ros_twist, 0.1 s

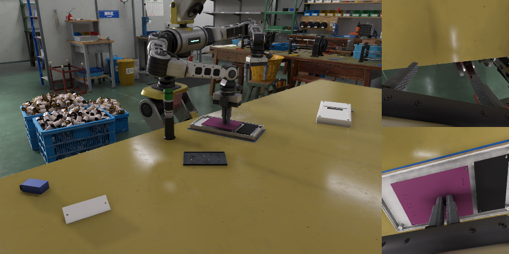R 419 -237 40, 0 0 -100, 100 7 0, 7. L 365 226 132, 0 0 -100, -57 -82 0, 110. Base. Camera 955 -1370 490, -50 79 -36, 85 53 0

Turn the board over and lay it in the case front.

right_twist: {linear: {x: 0.001, y: -0.002, z: -0.012}, angular: {x: 0.00, y: 0.00, z: 0.00}}
right_gripper: {position: 0.000}
left_twist: {linear: {x: 0.000, y: 0.000, z: 0.000}, angular: {x: 0.00, y: 0.00, z: 0.00}}
left_gripper: {position: 0.110}
cmd_vel: {linear: {x: 0.000, y: 0.000}, angular: {z: 0.00}}
